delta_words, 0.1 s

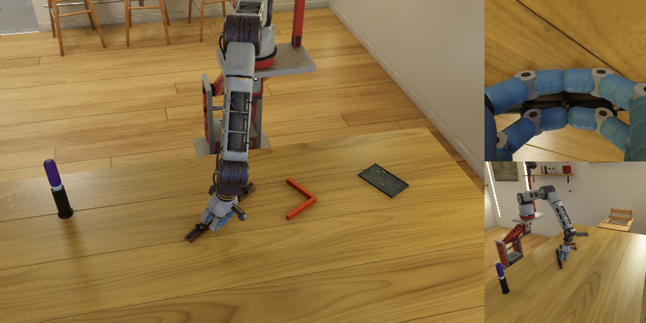R -72 1103 1016, -21 96 17, -64 0 -77, 0, tips 18 -5 129, 18 4 129, -18 9 130, -18 -5 129. Base. Camera 1125, 0 64 76, 100 -1 0

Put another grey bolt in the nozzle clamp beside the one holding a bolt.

R left 1 down 1 ccw 1t500514490i500479483m500478484r500521483 B500500500
